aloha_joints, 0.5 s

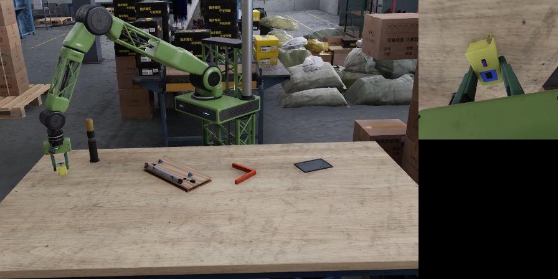R joints 3 55 98 0 27 110, 899 -48 40, -1 0 -100, 92 -39 -1, 42. Torso joints 698. Base. Camera 1542 1710 845, -61 -70 -37, -74 67 -3
[0.058, 0.967, 1.706, 0.002, 0.472, 1.915, 0.40, 0.698, 0.000, 0.000, 0.000]

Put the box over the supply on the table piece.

[0.058, 0.961, 1.697, -0.004, 0.487, 1.552, 0.32, 0.698, 0.000, 0.000, 0.000]
